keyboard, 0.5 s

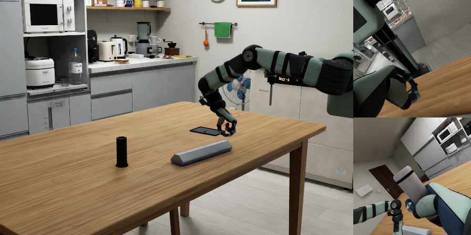R 392 238 1922, -64 2 -77, -77 0 64, 0, tips 13 39 101, 18 43 103, 4 36 101, -10 39 99. L 196 474 1711, -15 96 -23, -92 -5 38, 0, tips 15 -33 90, 17 -44 91, 6 -38 53, -9 -36 47. Base. Camera 1326, 0 23 97, 100 -1 0

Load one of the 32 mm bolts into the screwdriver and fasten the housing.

R> d1 w1 L> d1 w1 B 0 -1 0.0
